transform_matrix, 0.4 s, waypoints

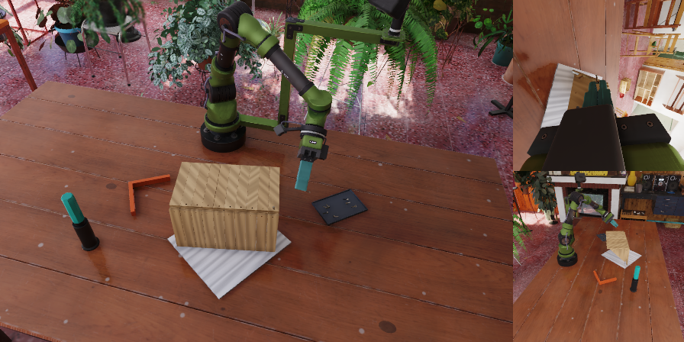R 363 338 205, 75 -2 -66, 66 14 74, 6. Camera 1028 377 887, -70 -17 -70, -25 97 2
matrix: -0.076 0.658 0.750 0.363 0.991 0.135 -0.019 0.338 -0.114 0.741 -0.662 0.205; gripper: 0.006

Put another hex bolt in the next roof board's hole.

matrix: -0.350 0.406 0.844 0.394 0.738 0.675 -0.018 0.304 -0.577 0.617 -0.535 0.214; gripper: 0.000
